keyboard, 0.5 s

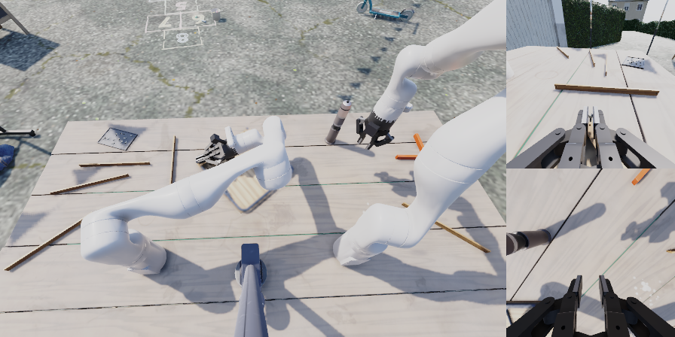R 406 643 507, 0 100 0, 66 0 -75, 25. L -204 752 509, -93 33 -19, -21 -1 98, 6. Camera 811, 0 85 52, 100 0 0

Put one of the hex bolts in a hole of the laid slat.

L> f1 x1
